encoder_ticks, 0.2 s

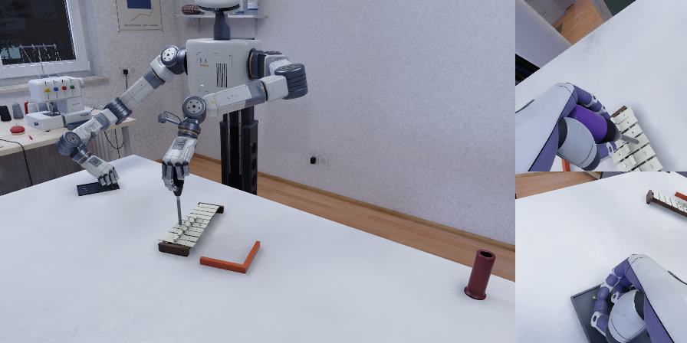R joints 30 42 -33 69 89 -94 -78, 452 -315 4, -32 0 -95, -1 100 0, 0, tips 17 38 106, 19 51 108, 6 44 68, -10 41 61, -22 40 55. L joints 89 33 -102 84 56 -58 65, 678 147 174, -1 1 -100, -100 0 1, 27, tips 15 -23 124, 23 -65 125, 6 -65 125, -10 -44 56, -22 -42 51. Torso joints 713. Base. Camera 1510 714 617, -87 -33 -38, -36 93 1
2391,2530,1674,2835,3064,975,1164,0,17,38,106,19,51,108,6,44,68,-10,41,61,-22,40,55,3056,2421,888,3008,2690,1388,2785,27,15,-23,124,23,-65,125,6,-65,125,-10,-44,56,-22,-42,51,713,0,0,2048

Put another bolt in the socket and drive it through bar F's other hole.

2390,2530,1674,2836,3064,975,1164,0,18,44,103,20,46,105,6,44,65,-10,42,59,-22,41,53,3057,2422,888,3010,2690,1386,2785,12,17,-58,111,21,-49,120,6,-52,120,-10,-44,56,-21,-42,51,713,0,0,2048
